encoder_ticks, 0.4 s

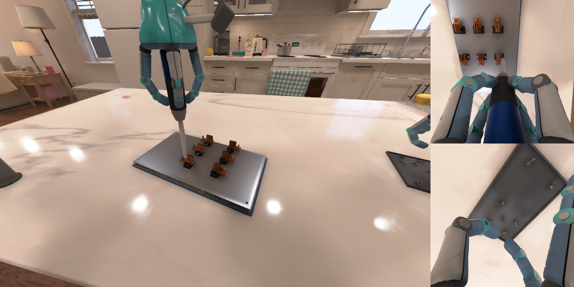R joints 39 58 -26 73 66 -95 -47, 493 -495 52, -2 2 -100, 55 83 0, 13, tips 0 -13 111, 95 0 110, 0 13 111, -96 0 108. L joints 85 41 -70 105 -89 91 -76, 422 98 184, 0 0 -100, -91 -40 0, 24, tips 0 19 122, 18 0 122, 0 -18 121, -19 0 122. Torso joints 411. Base. Camera 166 7 262, 83 7 -56, 8 -100 0
2488,2712,1751,2881,2801,964,1516,13,0,-13,111,95,0,110,0,13,111,-96,0,108,3016,2513,1255,3238,1035,3088,1188,24,0,19,122,18,0,122,0,-18,121,-19,0,122,411,0,0,2048

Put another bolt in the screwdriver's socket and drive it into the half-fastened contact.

2485,2711,1750,2879,2799,970,1514,12,0,-13,111,97,0,108,0,13,112,-96,0,108,3017,2513,1256,3238,1036,3089,1189,9,0,-8,105,-21,-2,88,0,21,88,21,-2,87,411,0,0,2048
